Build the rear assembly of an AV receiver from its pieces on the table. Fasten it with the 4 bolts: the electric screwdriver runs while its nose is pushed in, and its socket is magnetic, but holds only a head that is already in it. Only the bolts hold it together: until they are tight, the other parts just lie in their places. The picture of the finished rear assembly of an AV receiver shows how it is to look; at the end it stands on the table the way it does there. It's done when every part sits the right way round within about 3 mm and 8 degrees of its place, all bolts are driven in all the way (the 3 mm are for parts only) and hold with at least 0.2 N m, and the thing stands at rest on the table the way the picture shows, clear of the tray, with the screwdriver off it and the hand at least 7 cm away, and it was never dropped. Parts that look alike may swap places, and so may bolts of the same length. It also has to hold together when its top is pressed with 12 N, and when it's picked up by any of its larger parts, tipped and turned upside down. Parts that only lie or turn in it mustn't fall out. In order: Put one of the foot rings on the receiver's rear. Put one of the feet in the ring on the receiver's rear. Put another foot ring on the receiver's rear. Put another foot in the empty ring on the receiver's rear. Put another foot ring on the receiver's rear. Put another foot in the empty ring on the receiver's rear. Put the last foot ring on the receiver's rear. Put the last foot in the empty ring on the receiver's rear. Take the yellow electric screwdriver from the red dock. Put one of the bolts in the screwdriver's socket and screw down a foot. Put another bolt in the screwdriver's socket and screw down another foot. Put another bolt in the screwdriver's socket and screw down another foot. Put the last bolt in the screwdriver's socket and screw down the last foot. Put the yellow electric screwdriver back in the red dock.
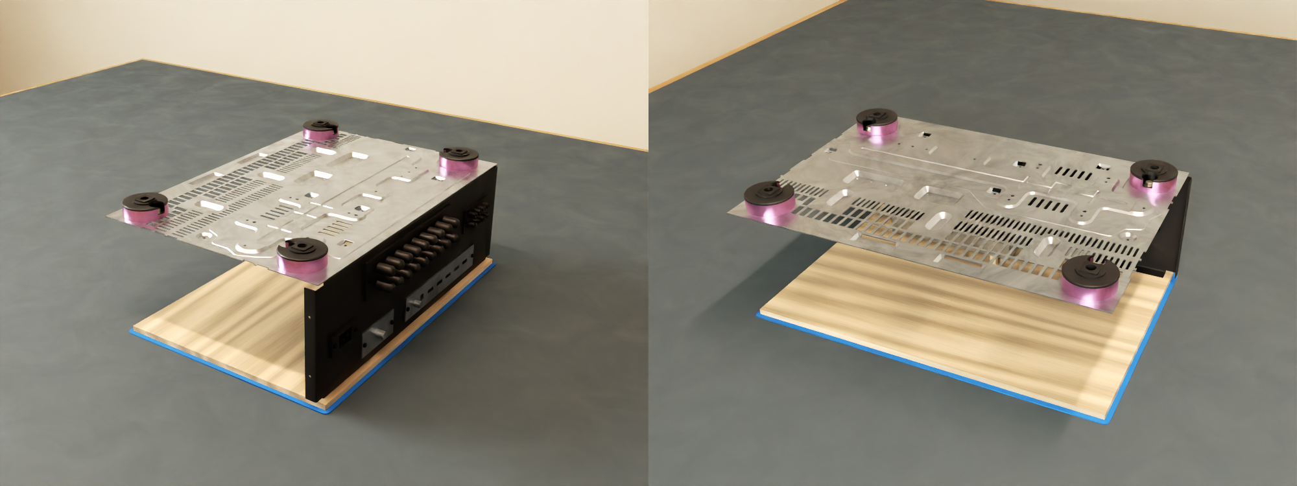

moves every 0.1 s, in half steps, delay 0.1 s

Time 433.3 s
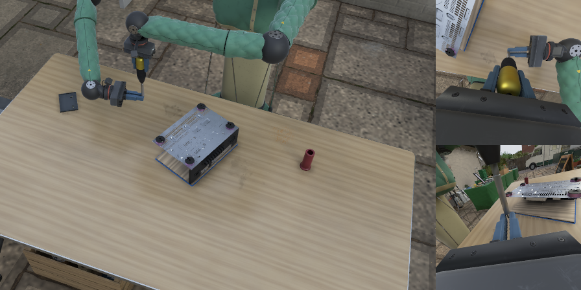C552 R445860595599508493493500400007e376815719 L444821595500600500405500532037e569765573

L503474503
L504478501
L504498501
hold
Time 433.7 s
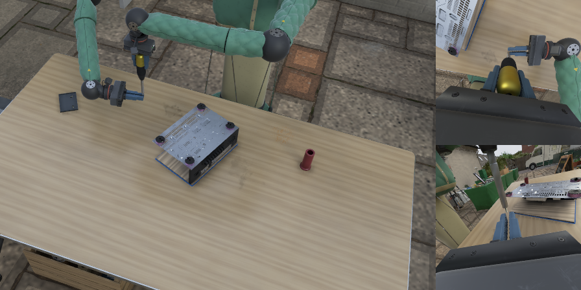C552 R445860595599508493493500400006e376815719 L444818595500600500405500532037e569763573

hold
hold
hold
hold
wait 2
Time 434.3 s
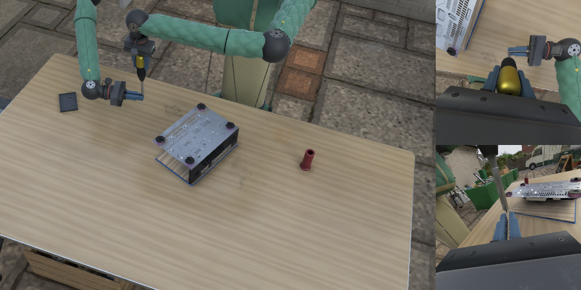C552 R445860595599508493493500400006e376815719 L444819595500600500405500532037e569763573

hold
hold
hold
hold
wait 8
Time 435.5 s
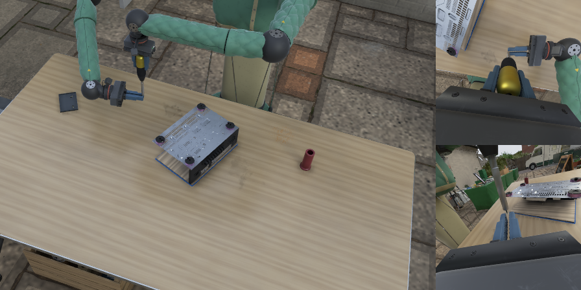C552 R445860595599508493493500400006e376815719 L444819595500600500405500532037e569764573

hold
hold
hold
hold
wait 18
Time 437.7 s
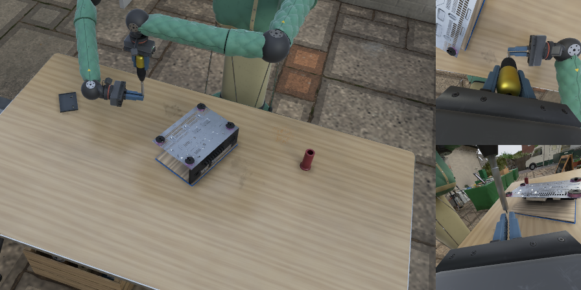C552 R445860595599508493493500400006e376815719 L444819595500600500405500532037e569764573

hold
hold
hold
hold
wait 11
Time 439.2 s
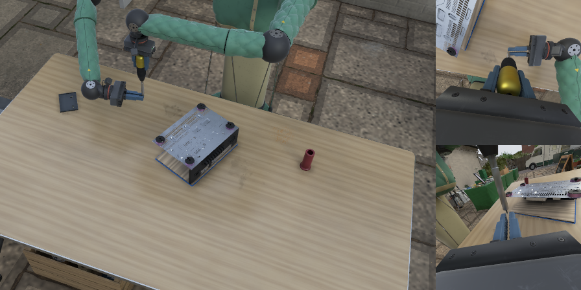C552 R445860595599508493493500400006e376815719 L444819595500600500405500532037e569764573

hold
hold
hold
hold
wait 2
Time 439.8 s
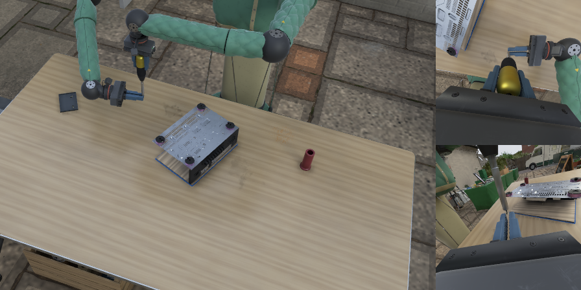C552 R445860595599508493493500400006e376815719 L444819595500600500405500532037e569764573

hold
hold
hold
hold
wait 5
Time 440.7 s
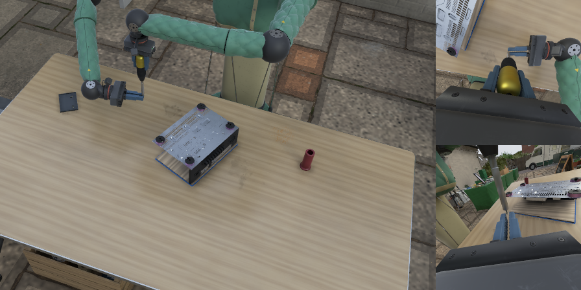C552 R445860595599508493493500400006e376815719 L444819595500600500405500532037e569764573

hold
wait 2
R491496503 L515494501
R471494505500500500506 L532494500
R453498508510504508500 L554494497
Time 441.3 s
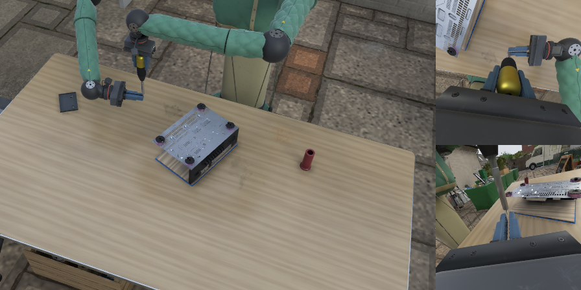C552 R444860595599508493493500400006e376815719 L445819595500600500405500532037e570763573

R441506512527510520500 L575496495
R435512519539512530500 L590498494
R439516524542514533500 L593498493
R437518524544514533500 L596498490
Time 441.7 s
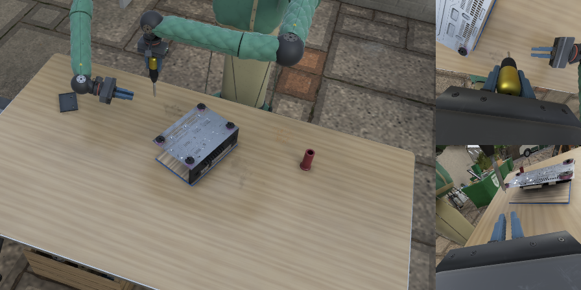C552 R432862598597521490487515402012e374809724 L459819594500600500405500532037e584764568

R435520525546514534500e491460501 L599496488
R436520523546516534500 L601496489
R436518523542518533500 L598498490
R436520523540524532500 L599498493
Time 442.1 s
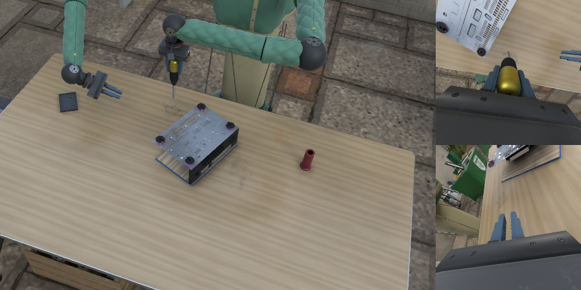C552 R418867603588547491469541414012e371799728 L480820591500600500405500532037e604764564

R433520524536530533500 L599496495
R431518524533532534500 L597496494e584504500
R435516525531532533500 L587498493
R433516524533532534500 L563508493
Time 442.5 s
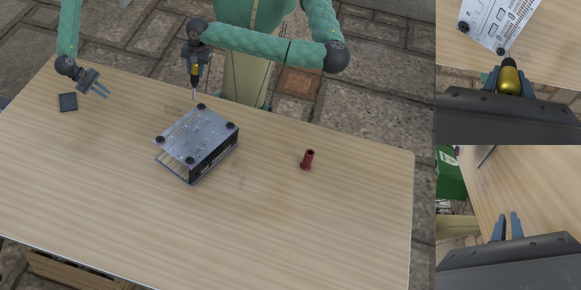C552 R403873608572569491442552437012e370792733 L501820590500600500405500532037e625765563

R431516524533532534500 L533520496
R429516525529534535500 L511518497
R429518523525538533500
R431516524520540534500
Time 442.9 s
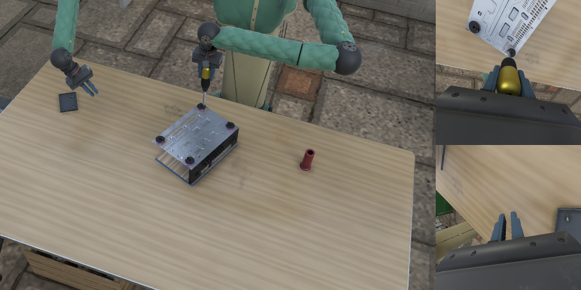C552 R387877613550586494418546467012e369788737 L509824588500600500405500532037e633767564

R431512524516542535500
R431512524513544536500
R431514524513544536500
R436514523511542535500
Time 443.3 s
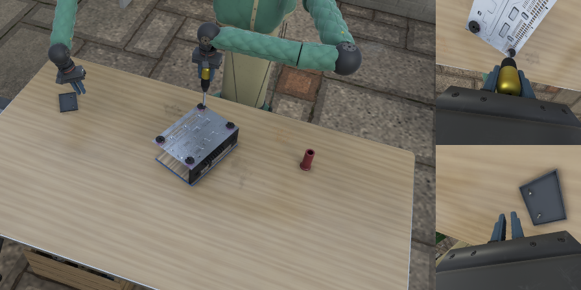C552 R371881618525597495403526501012e369785741 L509824589500600500405500532037e633767564

R437514524511542535500e499498485
R454518518510532527500 L501496503e490502499
R478524510504514512500
R496520505
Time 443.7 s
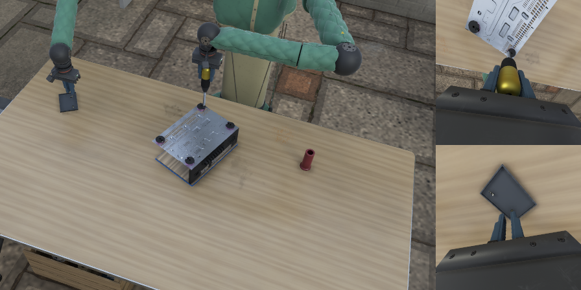C552 R358885623501600499405502531012e369784742 L509825589500600500405500532037e633768564

hold
hold
hold
R502496501
hold
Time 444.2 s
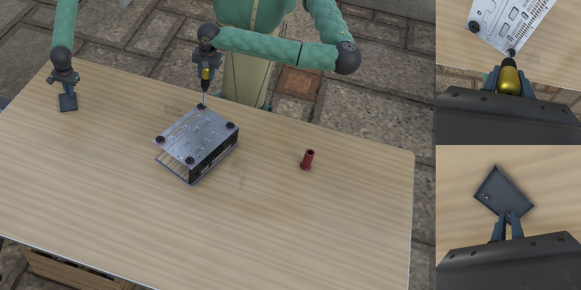C552 R357888623500600500405500532012e369784741 L509824589500600500405500532037e633767564

hold
hold
hold
hold
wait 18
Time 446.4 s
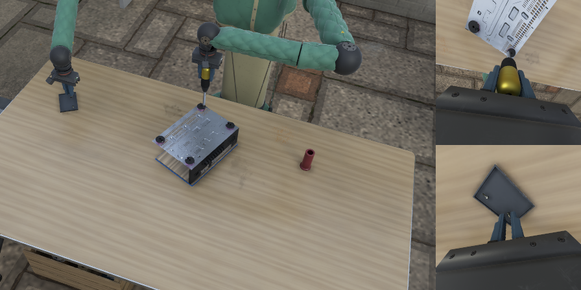C552 R357888623500600500405500532012e369784741 L509824589500600500405500532037e633767564

hold
hold
hold
hold
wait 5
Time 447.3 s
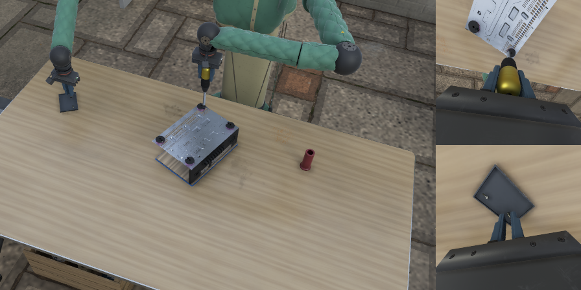C552 R357888623500600500405500532012e369784741 L509824589500600500405500532037e633767564

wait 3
R504500501
R503504503
R503506503
R503508503
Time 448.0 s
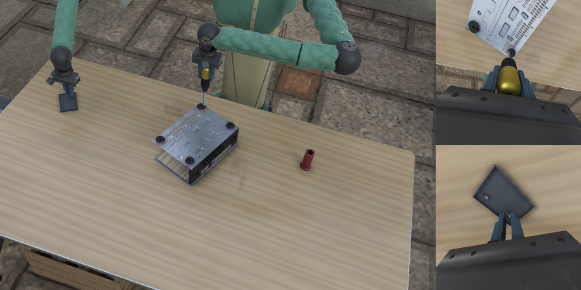C552 R357889623500600500405500532012e369785741 L509824589500600500405500532037e633767564

R503508503
R503506503500498500500
R504506501
R502506501
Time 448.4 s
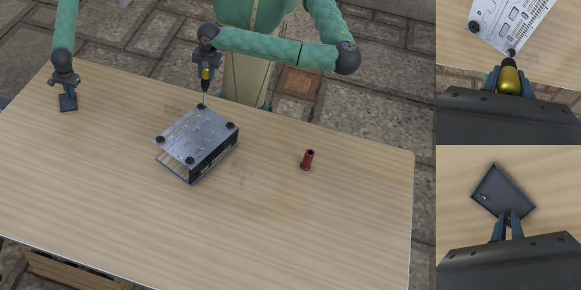C552 R357892624500600500405500531012e369785740 L509824589500600500405500532037e633767564

R502506501
R501506503
R501504503
R501502503
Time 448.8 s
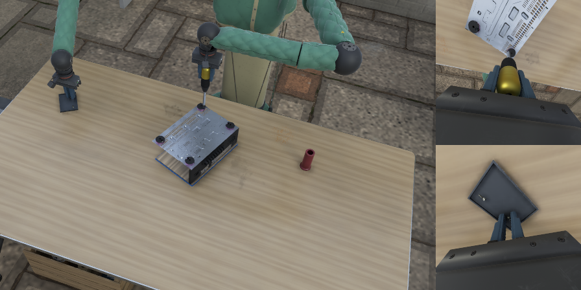C552 R357894624500600500405500531012e369786740 L509824589500600500405500532037e633767564

R504500501
R502496501
hold
hold
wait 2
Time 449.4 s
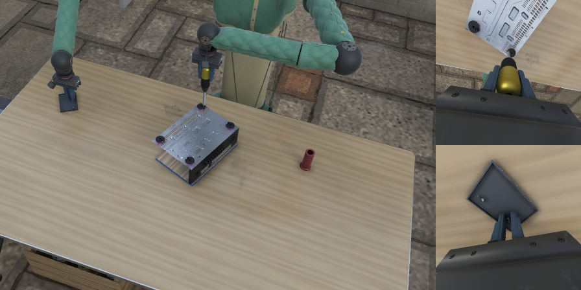C552 R357895624500600500405500531012e369786739 L509824589500600500405500532037e633767564

hold
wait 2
R503494503
R503494503499500502497
hold
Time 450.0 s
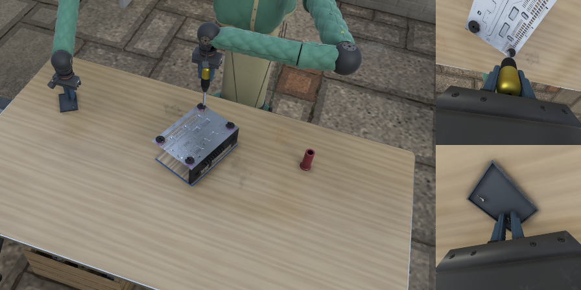C552 R357895624500600500405500531012e369786739 L509824589500600500405500532037e633767564

R502494501
R502494501500500500497
hold
hold
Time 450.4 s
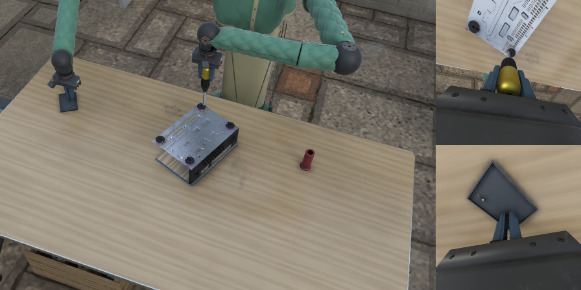C552 R357894624500600500405500531006e369786740 L509824589500600500405500532037e633767564

hold
R497496497
R493496489500500500506
R492496491
R497496497
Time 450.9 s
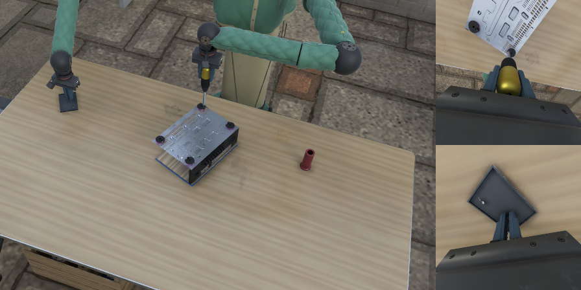C552 R356894622500600500405500531006e369786738 L509824589500600500405500532037e633767564

hold
hold
hold
hold
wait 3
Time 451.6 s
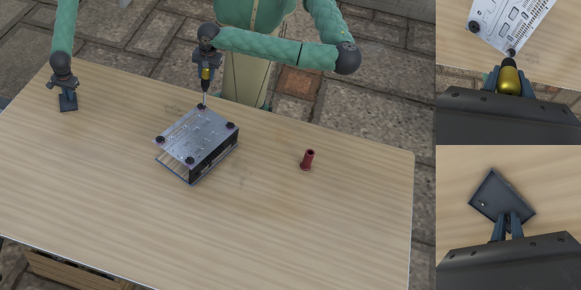C552 R355894622500600500405500531012e369786738 L509824589500600500405500532037e633767564

R503496503
R505494510
R507494517
R507496517
R506498515
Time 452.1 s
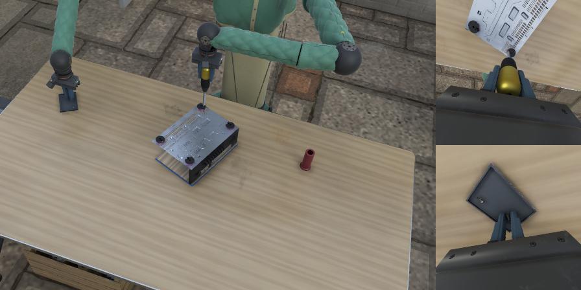C552 R356894624500600500405500531012e369786740 L509824589500600500405500532037e633767564

hold
hold
R503496499500500500497
R502496501
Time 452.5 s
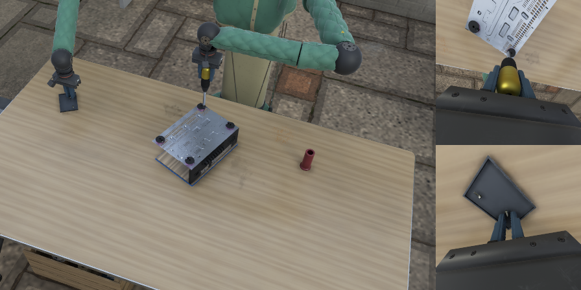C552 R356894625500600500405500531012e369786741 L509824589500600500405500532037e633767564

hold
R503496503500500500497
hold
R502496501
